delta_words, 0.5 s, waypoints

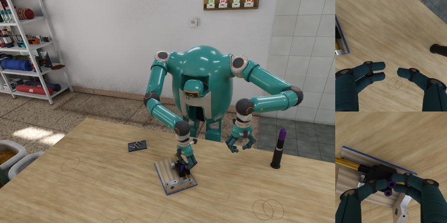R 24 845 821, 3 100 -2, 69 -4 -73, 7, tips 0 -14 129, 12 9 130, -12 11 130. L 275 733 792, 0 100 0, 99 0 13, 22, tips 0 20 129, 12 -19 131, -12 -19 131. Base. Camera 906, -5 53 85, 100 9 0

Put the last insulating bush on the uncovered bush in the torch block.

R down 2 close 4t500502499i500500500m500497499 L right 0 close 1t500500500i500500500m500500500 B500500500
